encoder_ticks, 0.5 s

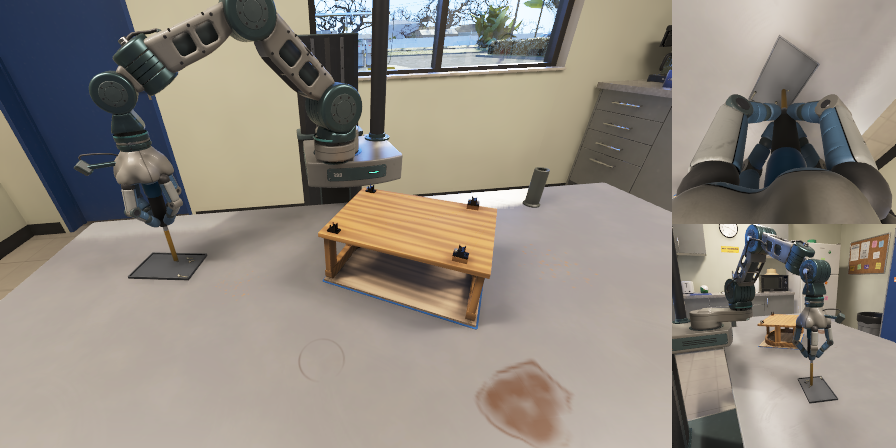R joints 10 60 36 86 0 58 136, 376 -447 130, 0 -1 -100, -89 45 0, 17, tips 0 -18 155, 19 0 155, 0 18 155, -18 0 155. Torso joints 567. Base. Camera 1024 -125 448, -86 10 -51, 14 99 -4
2160,2731,2452,3027,2050,2709,3600,17,0,-18,155,19,0,155,0,18,155,-18,0,155,567,0,0,2048

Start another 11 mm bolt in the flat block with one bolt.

2160,2731,2454,3027,2051,2707,3600,2,0,1,144,-13,-3,132,2,-13,133,17,-2,129,567,0,0,2048
